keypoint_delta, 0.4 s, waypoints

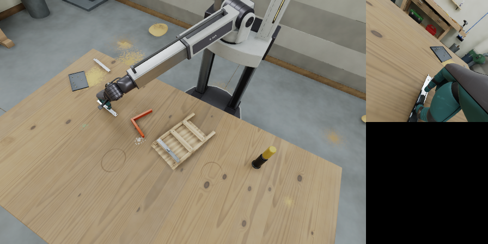R -373 923 681, -2 100 2, -78 -3 63, 14, tips 15 24 122, 15 71 123, 6 36 87, -9 31 78, -18 32 70. Base. Camera 943, 6 84 54, 100 -7 0

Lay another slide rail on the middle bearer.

R500505499503499498496499504t500500500i500500500m500500500r500499499l500500501 B500500500
